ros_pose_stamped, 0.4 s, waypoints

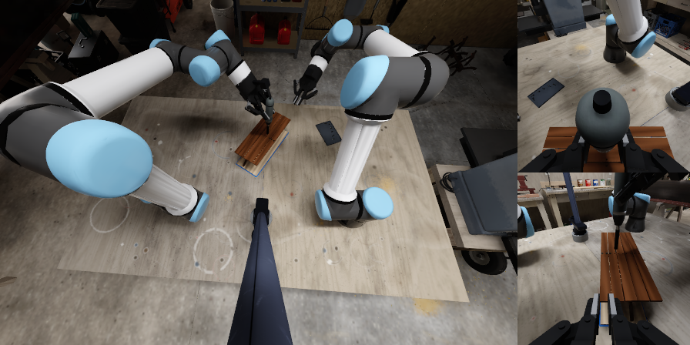R 536 -140 205, -75 44 -50, 51 86 0, 10. L 381 3 288, -36 -64 -69, -87 50 -1, 31. Camera -103 4 839, 37 3 -93, 7 -100 0
right_pose: {position: {x: 0.5361, y: -0.1400, z: 0.2053}, orientation: {x: -0.228, y: -0.834, z: -0.131, w: 0.485}}
right_gripper: {position: 0.0100}
left_pose: {position: {x: 0.3814, y: 0.0028, z: 0.2884}, orientation: {x: 0.457, y: -0.796, z: 0.204, w: 0.340}}
left_gripper: {position: 0.0310}

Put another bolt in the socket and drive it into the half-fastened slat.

right_pose: {position: {x: 0.5276, y: -0.1354, z: 0.1981}, orientation: {x: -0.228, y: -0.834, z: -0.131, w: 0.485}}
left_pose: {position: {x: 0.3778, y: 0.0048, z: 0.2843}, orientation: {x: 0.457, y: -0.796, z: 0.204, w: 0.340}}
left_gripper: {position: 0.0102}
